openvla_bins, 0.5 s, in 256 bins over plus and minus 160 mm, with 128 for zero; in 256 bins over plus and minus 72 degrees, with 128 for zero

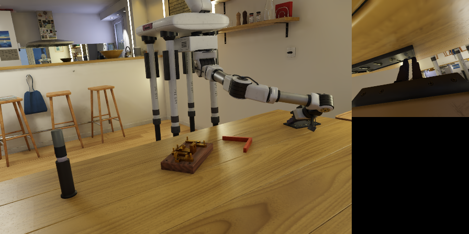R 589 24 1295, -25 37 89, -96 4 -28, 10. Base. Camera 399, -7 -97 -24

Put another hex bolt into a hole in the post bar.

128 128 128 128 128 128 15 128 128 128
